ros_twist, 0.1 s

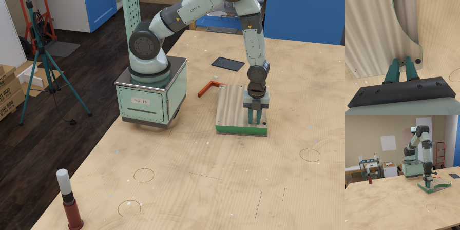R 404 29 814, 0 0 -100, 98 19 0, 21. Camera 557 -1236 1749, -30 76 -58, 94 34 -5

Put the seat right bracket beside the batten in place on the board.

twist: {linear: {x: 0.000, y: 0.000, z: 0.000}, angular: {x: 0.00, y: 0.00, z: 0.00}}
gripper: {position: 0.036}
